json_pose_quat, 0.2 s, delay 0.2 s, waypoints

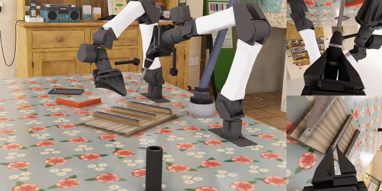R 292 -86 84, -8 65 -76, 8 76 64, 12. L 179 -91 225, 26 -91 -32, 94 17 28, 34. Camera 938 1542 473, -40 -89 -22, -92 40 2
{"right": {"position": [0.292, -0.086, 0.084], "rotation": [0.051, -0.022, -0.937, -0.345], "gripper": 0.012}, "left": {"position": [0.179, -0.091, 0.225], "rotation": [0.514, 0.579, 0.569, -0.278], "gripper": 0.034}}

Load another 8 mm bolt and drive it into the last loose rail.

{"right": {"position": [0.241, -0.036, 0.071], "rotation": [0.068, 0.015, -0.948, -0.312], "gripper": 0.000}, "left": {"position": [0.166, -0.028, 0.230], "rotation": [0.441, 0.527, 0.666, -0.290], "gripper": 0.025}}
